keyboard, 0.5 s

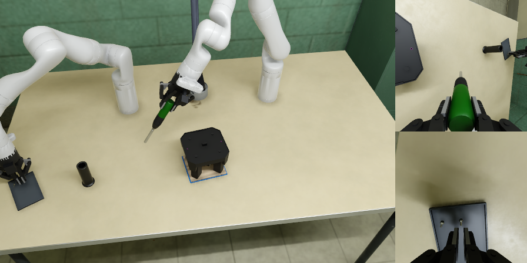R -674 1078 773, 3 100 -6, 89 0 46, 8. L -109 848 927, -49 87 -6, -86 -50 -10, 31. Camera 1121, 0 73 68, 100 1 0

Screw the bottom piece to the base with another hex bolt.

R> f5 L> x31
